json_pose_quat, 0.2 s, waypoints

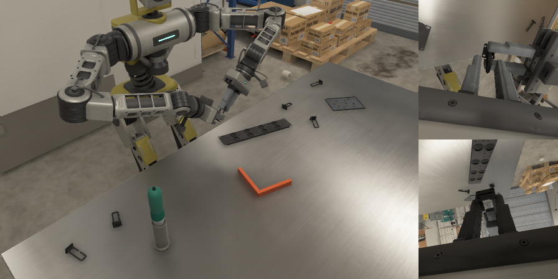R 386 -13 921, 0 80 -59, -100 0 0, 21. L 385 18 940, -1 -70 -71, -2 -71 70, 20. Base. Camera 1062 -726 1590, -56 55 -62, 70 71 0
{"right": {"position": [0.386, -0.013, 0.921], "rotation": [0.318, -0.631, 0.632, 0.319], "gripper": 0.021}, "left": {"position": [0.385, 0.018, 0.940], "rotation": [0.381, 0.925, -0.009, 0.000], "gripper": 0.020}, "base": [0.000, 0.000, 0.000]}

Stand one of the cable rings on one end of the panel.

{"right": {"gripper": 0.000}, "left": {"position": [0.386, 0.017, 0.940], "gripper": 0.000}}
